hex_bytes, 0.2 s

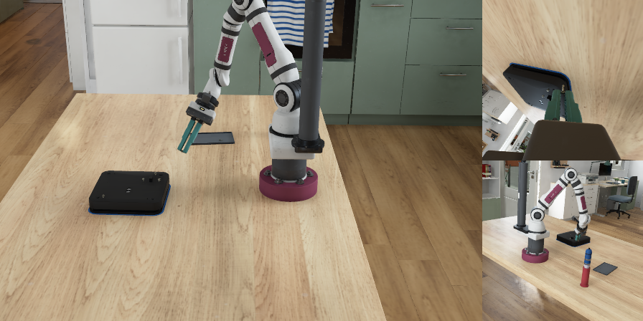R -163 800 1882, -43 76 -49, 90 34 -26, 6. Camera 893, 0 41 91, 100 -1 0

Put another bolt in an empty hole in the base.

63E7E394D8886D593FFEE
